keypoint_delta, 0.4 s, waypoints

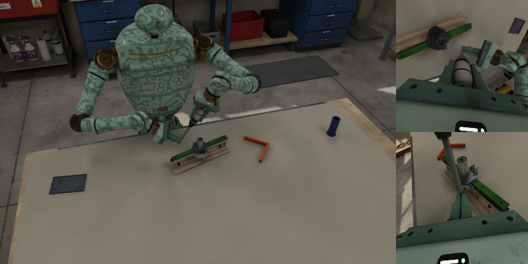R -91 1060 1135, 83 56 0, 0 0 -100, 2. L -7 921 1133, -47 88 0, -88 -47 -1, 36. Base. Camera 1159, 0 66 75, 100 0 0

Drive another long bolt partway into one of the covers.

R500500500500500496500500505 L499503499508504500490496503
